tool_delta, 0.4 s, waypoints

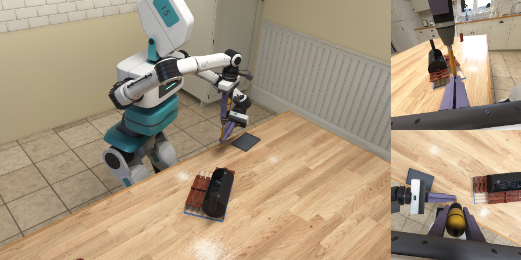R 183 820 1392, 0 100 -1, -48 -1 -88, 36. L 186 977 1403, -44 35 -82, -88 0 47, 3. Base. Camera 1094, 3 55 83, 100 -6 0

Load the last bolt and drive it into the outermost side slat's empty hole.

R499500501501500500490 L501500502500520500503 B500500500
